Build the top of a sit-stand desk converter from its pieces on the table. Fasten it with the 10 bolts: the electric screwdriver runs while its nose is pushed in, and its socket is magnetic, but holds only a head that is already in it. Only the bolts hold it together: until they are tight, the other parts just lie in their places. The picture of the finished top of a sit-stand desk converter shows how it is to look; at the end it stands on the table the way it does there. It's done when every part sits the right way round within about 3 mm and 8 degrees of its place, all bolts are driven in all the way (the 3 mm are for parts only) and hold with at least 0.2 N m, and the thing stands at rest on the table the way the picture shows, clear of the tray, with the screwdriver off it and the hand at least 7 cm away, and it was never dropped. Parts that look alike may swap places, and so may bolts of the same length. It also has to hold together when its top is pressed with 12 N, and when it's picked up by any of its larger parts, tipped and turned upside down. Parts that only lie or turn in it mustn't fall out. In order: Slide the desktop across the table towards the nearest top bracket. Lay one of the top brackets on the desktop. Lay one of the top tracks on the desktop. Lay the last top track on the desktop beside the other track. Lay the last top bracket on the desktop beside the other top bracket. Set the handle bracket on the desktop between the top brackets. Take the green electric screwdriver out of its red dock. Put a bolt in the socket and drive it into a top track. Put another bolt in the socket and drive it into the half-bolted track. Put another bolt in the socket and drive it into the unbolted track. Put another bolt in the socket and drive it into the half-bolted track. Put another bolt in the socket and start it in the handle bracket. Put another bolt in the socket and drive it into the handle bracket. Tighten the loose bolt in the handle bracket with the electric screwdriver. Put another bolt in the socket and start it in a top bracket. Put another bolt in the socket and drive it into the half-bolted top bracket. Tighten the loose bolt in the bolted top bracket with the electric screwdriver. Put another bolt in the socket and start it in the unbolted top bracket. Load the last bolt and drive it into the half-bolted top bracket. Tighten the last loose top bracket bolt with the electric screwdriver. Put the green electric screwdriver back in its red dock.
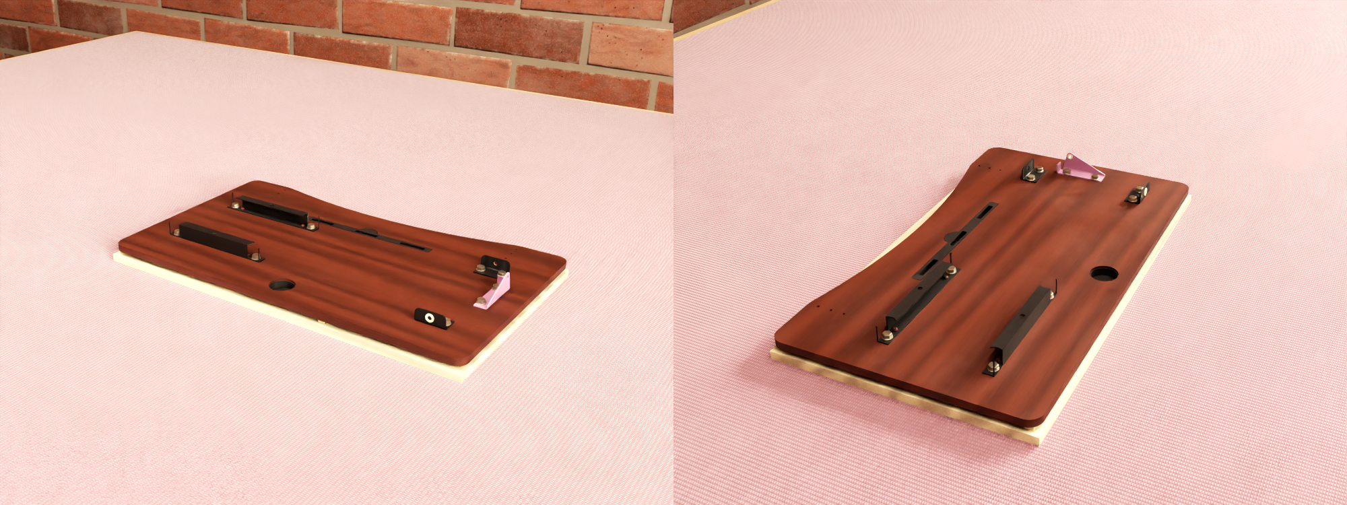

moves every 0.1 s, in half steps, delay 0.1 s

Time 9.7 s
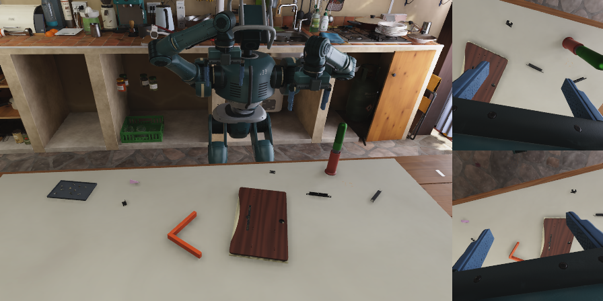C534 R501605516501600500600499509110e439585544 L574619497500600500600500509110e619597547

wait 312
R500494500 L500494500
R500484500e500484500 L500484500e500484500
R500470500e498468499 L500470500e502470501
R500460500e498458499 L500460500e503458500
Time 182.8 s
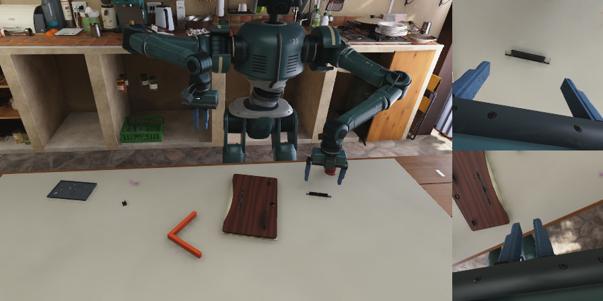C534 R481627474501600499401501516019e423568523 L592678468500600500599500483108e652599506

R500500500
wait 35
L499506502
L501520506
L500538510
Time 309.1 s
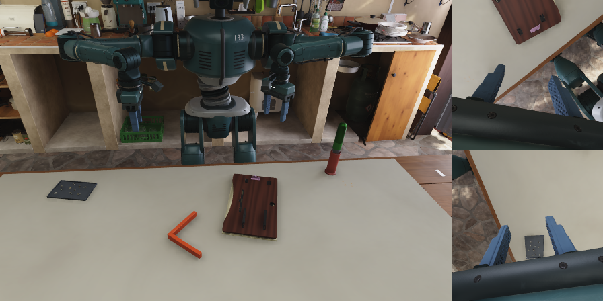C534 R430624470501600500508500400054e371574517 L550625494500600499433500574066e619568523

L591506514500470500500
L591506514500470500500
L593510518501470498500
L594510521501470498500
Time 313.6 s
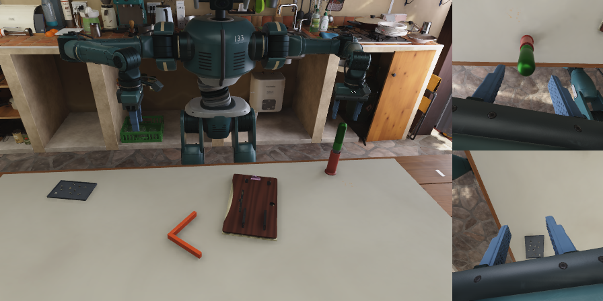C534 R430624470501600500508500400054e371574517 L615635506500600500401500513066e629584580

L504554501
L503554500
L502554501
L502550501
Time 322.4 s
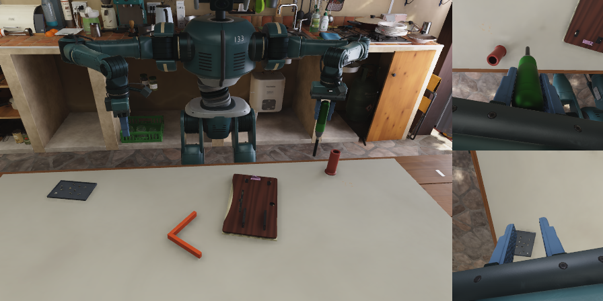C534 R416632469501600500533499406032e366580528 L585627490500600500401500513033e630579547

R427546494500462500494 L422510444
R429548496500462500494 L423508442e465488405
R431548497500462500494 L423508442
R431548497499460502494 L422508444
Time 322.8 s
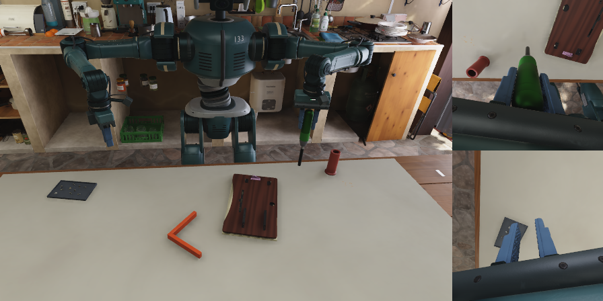C534 R401643468501600500558499419020e364581535 L568629478500600500401500513033e622577526

R430548501499460502494 L420508447
R430548498500462500494 L421506445e440494422
R429550496500462500495e497510510 L422510444
R430552494500462500500 L430510447
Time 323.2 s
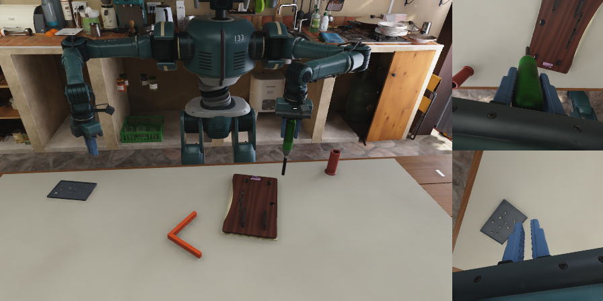C534 R387652468501600500576499436012e363583538 L553632468500600500401500513033e613577513

R429550496499462502500 L440508454
R430550498500462500500 L455510467
R430546498500460500500 L469504478
R432544498499462502500 L484502488
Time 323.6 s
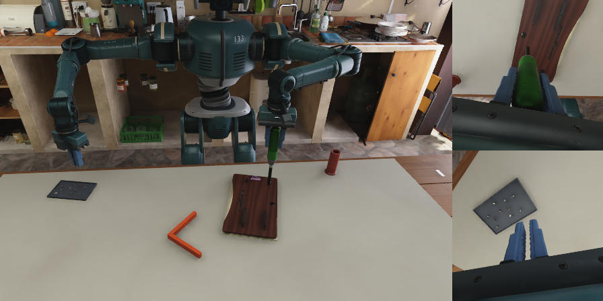C534 R372663467501600500591499459008e363583538 L540634458500600500401500513033e601577501

R436542500499466502500
R452532502500474500500
R476516500500486500500
R494504498
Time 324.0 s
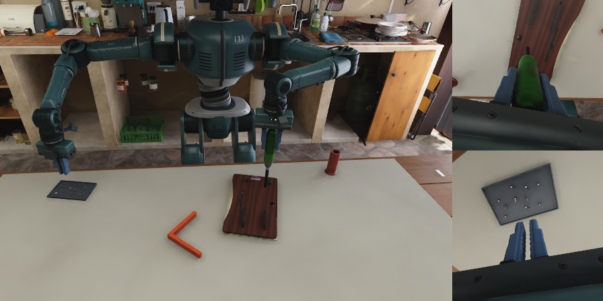C534 R359672467500600500599500483008e364585535 L538635456500600500401500513033e599577500

hold
R499500502
hold
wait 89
R500504500498502499500
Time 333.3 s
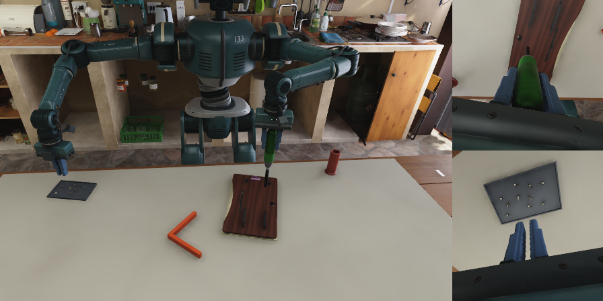C534 R358672467500600500599500485008e364585535 L538635457500600500401500513033e599577500

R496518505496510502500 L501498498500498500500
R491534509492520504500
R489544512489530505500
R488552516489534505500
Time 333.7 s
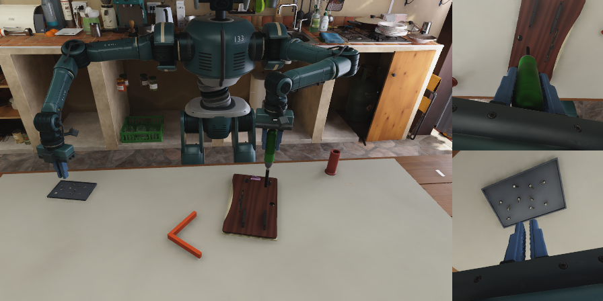C534 R357677468498600496597501474008e364585535 L538635456500600500401500512033e599577500

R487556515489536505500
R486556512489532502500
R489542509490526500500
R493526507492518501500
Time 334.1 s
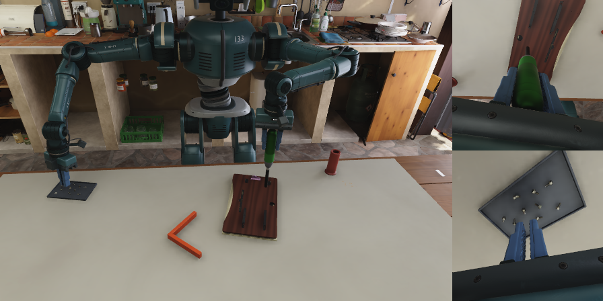C534 R354689471494599489587500451008e364587535 L538635456500600500401500512033e599577500

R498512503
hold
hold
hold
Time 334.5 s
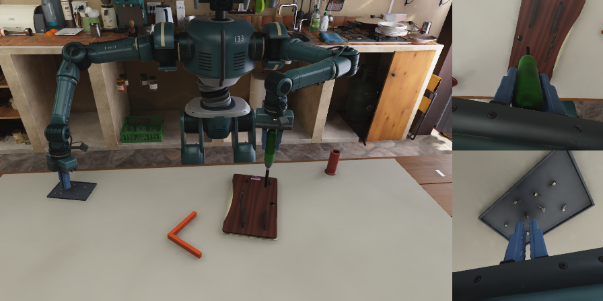C534 R353691471493599487585499447008e364587535 L538635456500600500401500512033e599577500

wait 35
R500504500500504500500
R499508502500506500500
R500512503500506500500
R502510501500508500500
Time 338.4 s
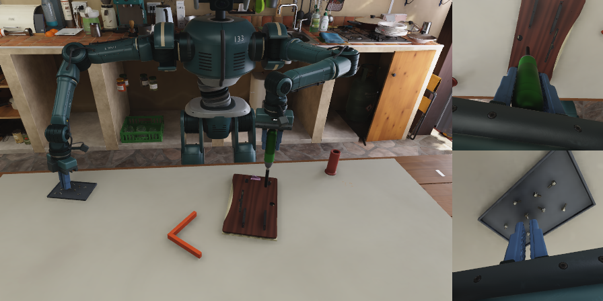C534 R353692471493599487583499445008e364588534 L538635456500600500401500512033e599577500

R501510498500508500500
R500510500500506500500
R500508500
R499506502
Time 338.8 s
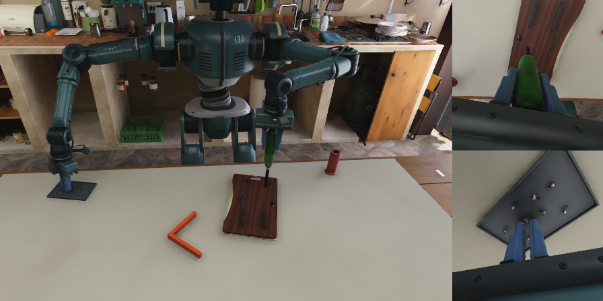C534 R354694471492599487581499441008e365589533 L538635456500600500401500512033e599577500

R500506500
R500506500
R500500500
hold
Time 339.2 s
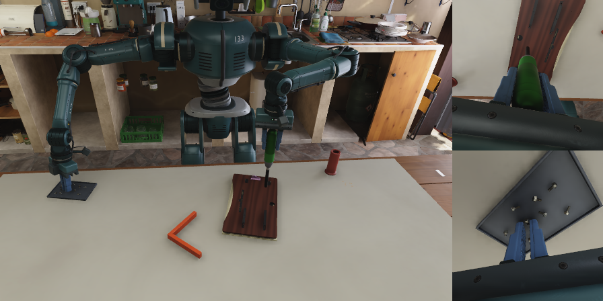C534 R353695472492599488580499440008e365589532 L538635456500600500401500512033e599577500

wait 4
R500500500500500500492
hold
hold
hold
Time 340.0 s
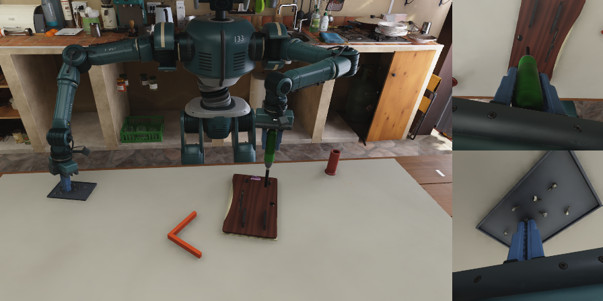C534 R353695472492599488580499441002e365589532 L538635456500600500401500512033e599577500

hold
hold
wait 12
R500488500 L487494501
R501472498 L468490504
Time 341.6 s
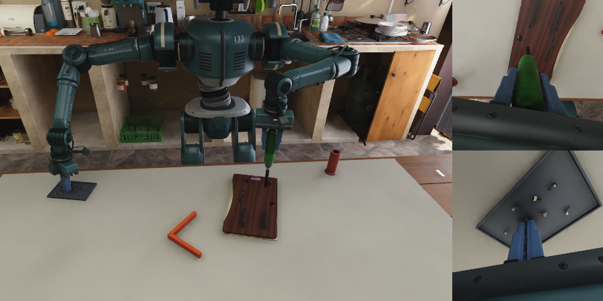C534 R353695472492599488580499441002e365589532 L538635456500600500401500512033e599577500

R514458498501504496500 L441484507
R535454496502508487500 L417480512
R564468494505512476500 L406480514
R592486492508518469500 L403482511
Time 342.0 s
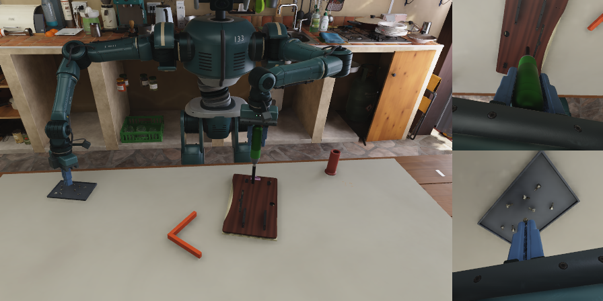C534 R361686471501599489577493436002e364586537 L522631459501600500401501512033e588575493

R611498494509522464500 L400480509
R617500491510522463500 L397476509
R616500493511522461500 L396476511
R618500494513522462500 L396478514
